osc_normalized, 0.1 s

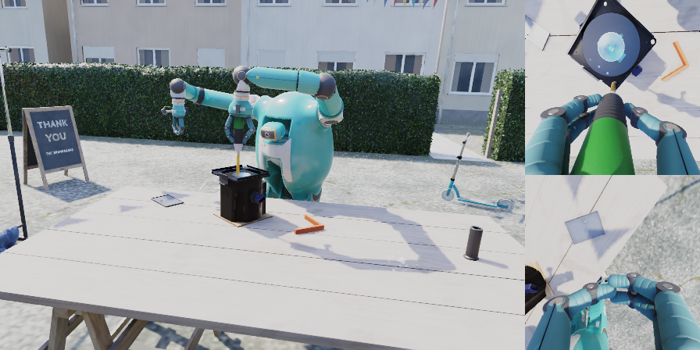R 393 -390 298, 0 0 -100, -35 -94 0, 0, tips 0 -4 128, 12 3 129, -12 4 130. L 502 119 355, 3 -4 -100, -44 90 -5, 26, tips 0 22 144, 12 -22 146, -12 -21 146. Base. Camera 1506 1073 587, -74 -62 -26, -64 76 3

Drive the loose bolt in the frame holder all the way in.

[0.000, 0.000, 0.000, 0.000, 0.000, 0.000, 1.00, 0.000, 0.000, 0.000, 0.000, 0.000, 0.000, 0.000, 0.000, 0.000, -0.002, 0.001, -0.014, 0.000, 0.000, 0.000, 0.82, 0.000, 0.000, 0.000, 0.000, 0.000, 0.000, 0.000, 0.000, 0.000, 0.000, 0.000, 0.000]
